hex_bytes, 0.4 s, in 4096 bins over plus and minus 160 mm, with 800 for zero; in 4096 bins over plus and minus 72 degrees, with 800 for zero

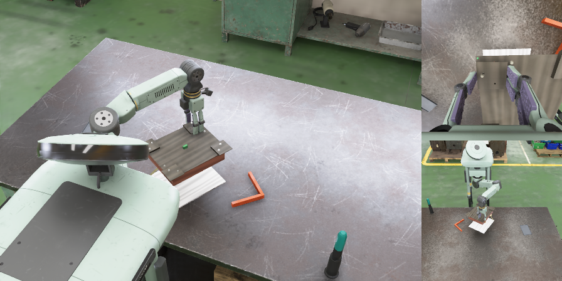R -84 1241 1400, -1 100 -1, 56 0 -83, 58. Base. Camera 1448, -1 69 73, 100 1 0

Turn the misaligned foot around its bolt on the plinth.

8047FE8007F97FB7E89F5800800800
